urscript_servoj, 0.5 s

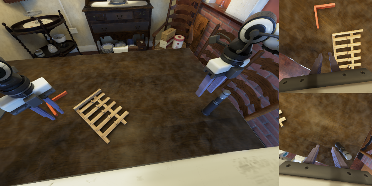R joints 93 72 -89 115 -87 93 31, 397 -338 224, 0 1 -100, 21 -98 -1, 54. L joints 55 67 -55 115 80 -98 -93, 398 330 168, 0 0 -100, 69 -73 0, 28. Torso joints 394. Base. Head -7 53. Camera 144 -9 595, 60 -8 -80, -13 -99 0
servoj([1.6306, 1.2616, -1.5589, 2.0114, -1.5188, 1.6156, 0.5413]) # right
rq_move(148) # right
servoj([0.9655, 1.1737, -0.9592, 2.0126, 1.3884, -1.7017, -1.6274]) # left
rq_move(200) # left
set_torso([0.394])
set_base([0.000, 0.000, 0.0000])
set_head([-0.1274, 0.9195])

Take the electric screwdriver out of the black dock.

servoj([1.6523, 1.4244, -1.4972, 1.8406, -1.5141, 1.7172, 0.3397]) # right
rq_move(140) # right
servoj([0.9661, 1.1726, -0.9598, 2.0122, 1.3875, -1.7031, -1.6273]) # left
